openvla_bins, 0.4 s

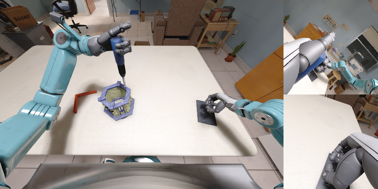R 334 63 494, -37 47 80, 32 -74 59, 2, tips 18 35 107, 18 60 108, 6 44 74. L -51 -122 279, 64 62 -45, -77 50 -40, 0, tips 67 -94 80, 22 -47 81, 5 -44 79. Base. Head 0 55. Camera 526, 0 -57 -82

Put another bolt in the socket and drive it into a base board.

177 157 157 122 200 105 7 128 128 128 128 128 128 128 128 128 128 128 128 128 128 128 0 128 128 128 128 128 128 128 128 128 128 128 128 128 128
